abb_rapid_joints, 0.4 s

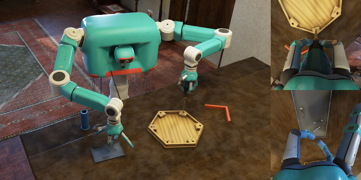R joints 70 34 -70 76 -104 83 95, 527 -156 57, 0 0 -100, -75 66 0, 11, tips 0 -13 111, 96 0 109, 0 12 111, -96 0 109. L joints 69 73 -59 124 -87 91 -33, 381 280 196, 0 1 -100, -15 -99 -1, 26, tips 0 20 121, 19 0 122, 0 -20 122, -20 0 122. Torso joints 422. Base. Camera 1527 -386 1104, -77 25 -58, 28 96 4
T_ROB_R: MoveAbsJ [70.0,34.4,-69.7,75.9,-103.6,83.3,95.4], vmax, fine, tool0;
T_ROB_R: g_MoveTo 11.4;
T_ROB_R: Set_thumb [0.0,-12.6,110.9];
T_ROB_R: Set_index [96.1,0.0,108.5];
T_ROB_R: Set_middle [0.0,12.2,110.7];
T_ROB_R: Set_ring [-96.0,0.0,108.5];
T_ROB_L: MoveAbsJ [68.6,73.0,-58.7,124.0,-87.4,91.5,-32.9], vmax, fine, tool0;
T_ROB_L: g_MoveTo 26.3;
T_ROB_L: Set_thumb [0.0,20.0,121.4];
T_ROB_L: Set_index [19.5,0.0,122.0];
T_ROB_L: Set_middle [0.0,-19.8,122.3];
T_ROB_L: Set_ring [-20.1,0.0,122.2];
Set_torso [422.1];
Set_base [0.0,0.0,0.0];

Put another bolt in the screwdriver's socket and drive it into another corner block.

T_ROB_R: g_MoveTo 11.9;
T_ROB_R: Set_thumb [0.0,-13.0,110.6];
T_ROB_R: Set_index [96.2,0.0,108.5];
T_ROB_R: Set_middle [0.0,12.5,110.8];
T_ROB_R: Set_ring [-96.3,0.0,108.3];
T_ROB_L: MoveAbsJ [68.7,73.0,-58.6,124.0,-87.2,91.6,-32.9], vmax, fine, tool0;
T_ROB_L: g_MoveTo 11.3;
T_ROB_L: Set_thumb [0.0,-8.0,102.5];
T_ROB_L: Set_index [-20.6,-3.0,88.9];
T_ROB_L: Set_middle [0.0,22.2,85.3];
T_ROB_L: Set_ring [20.9,-3.0,88.2];
